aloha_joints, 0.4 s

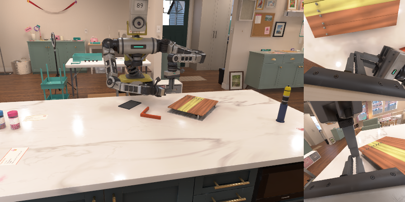R joints 32 -1 -47 70 -78 69 -83, 356 181 99, -37 92 -15, 93 37 0, 10. L joints 67 54 -74 123 -103 95 -91, 359 192 121, 0 0 -100, 37 -93 0, 6. Torso joints 385. Base. Camera 1789 -300 559, -91 22 -34, 23 97 2
[1.174, 0.936, -1.295, 2.150, -1.791, 1.653, -1.585, 0.05, 0.560, -0.010, -0.825, 1.220, -1.364, 1.200, -1.448, 0.09, 0.385, 0.000, 0.000, 0.000]

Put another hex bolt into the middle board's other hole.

[1.190, 0.968, -1.274, 2.140, -1.761, 1.663, -1.609, 0.00, 0.553, 0.054, -0.828, 1.300, -1.366, 1.205, -1.345, 0.09, 0.385, 0.000, 0.000, 0.000]
